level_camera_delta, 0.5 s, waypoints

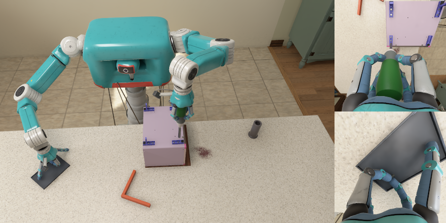R -539 1079 605, 2 100 0, -87 2 50, 0, tips 0 -6 110, 88 0 115, 0 5 111, -85 0 117. L 46 732 615, 0 100 0, -74 0 67, 28, tips 0 23 122, 21 0 123, 0 -18 122, -21 0 122. Base. Camera 1088, -1 76 65, 100 1 0

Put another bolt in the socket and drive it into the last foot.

R522437501496452480501t500505497i490500506m500491494r500500500 L500498500500500500485t500475486i460497470m502538468r538497472
